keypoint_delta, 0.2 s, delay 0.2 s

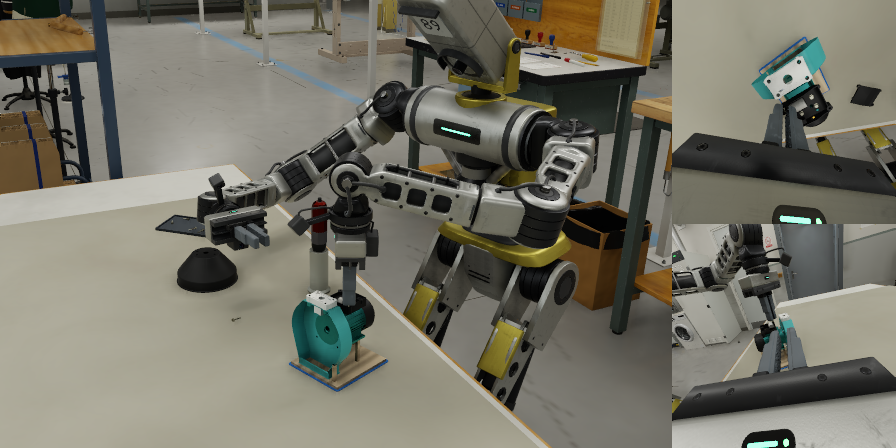R -137 551 1264, 54 -3 -84, -84 0 -54, 10. L 25 580 1104, 0 100 0, 0 0 100, 6. Base. Camera 724, 0 38 93, 100 -1 0

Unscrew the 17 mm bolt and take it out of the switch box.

R500500500 L500499500486500490516500510 B500500500
